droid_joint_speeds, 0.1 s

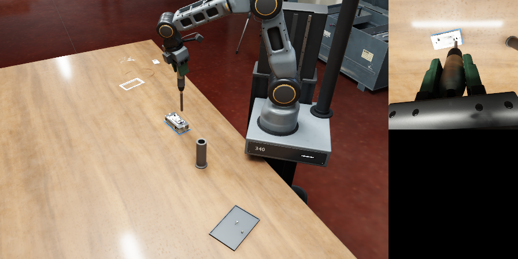R joints 87 12 103 -10 76 -42, 50 -387 290, -19 17 -97, 66 75 0, 30. Torso joints 474. Base. Camera 1202 -32 934, -76 -20 -61, -25 97 0

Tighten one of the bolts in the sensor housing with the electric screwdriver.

[0.16, 0.17, 0.16, -0.06, -0.36, -0.12, 1.00, 0.001, 0.000, 0.000, 0.00]
